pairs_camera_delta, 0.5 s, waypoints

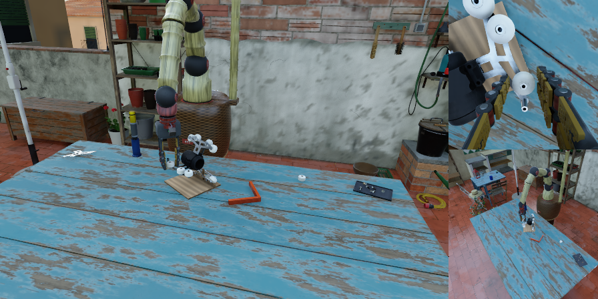R -225 53 1217, -2 91 41, -92 15 -38, 42. Base. Camera 664, 2 -91 -41

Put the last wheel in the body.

position x=+0 y=-15 z=-6 rotation rx=-0.1 ry=+0.1 rz=+0.0 | base forward=+0 left=+0 turn_left=+0.0
